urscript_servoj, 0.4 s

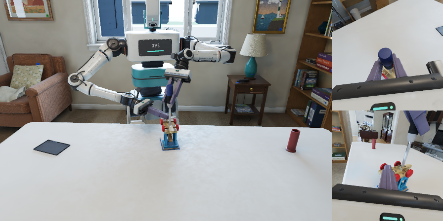R joints 38 50 -82 116 -51 -20 -80, 464 -14 129, 64 74 -20, 75 -66 1, 0. L joints 83 31 -82 107 -121 58 -141, 552 -26 254, 52 -48 -70, -68 -73 -1, 30. Torso joints 371. Base. Camera 1511 -280 642, -89 22 -40, 24 97 0
servoj([0.6630, 0.8801, -1.4398, 2.0240, -0.8815, -0.3516, -1.3910]) # right
rq_move(255) # right
servoj([1.4555, 0.5380, -1.4367, 1.8719, -2.1183, 1.0188, -2.4580]) # left
rq_move(195) # left
set_torso([0.371])
set_base([0.000, 0.000, 0.0000])

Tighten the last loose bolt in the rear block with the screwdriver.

servoj([0.6688, 0.8793, -1.4468, 2.0203, -0.8696, -0.3505, -1.3950]) # right
rq_move(254) # right
servoj([1.4463, 0.5363, -1.4436, 1.8670, -2.1245, 1.0144, -2.4575]) # left
rq_move(254) # left
set_base([0.000, 0.000, -0.0003])
